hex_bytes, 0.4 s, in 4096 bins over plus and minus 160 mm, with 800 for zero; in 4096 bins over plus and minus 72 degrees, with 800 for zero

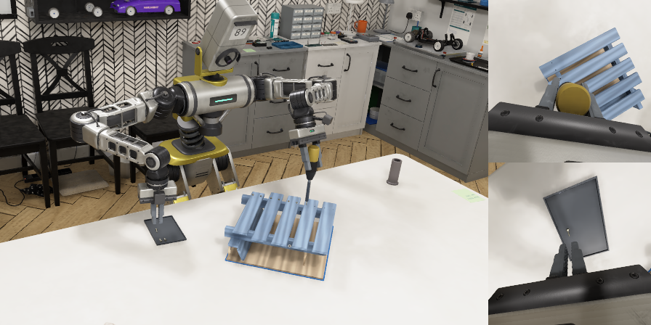R -206 886 1433, 0 100 0, 95 0 32, 9. L 269 705 1518, 26 90 -36, -81 0 -58, 36. Base. Camera 944, 3 42 90, 100 -7 0

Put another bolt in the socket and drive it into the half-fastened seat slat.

800800800800800800EA680981A806800800800C2D800800800
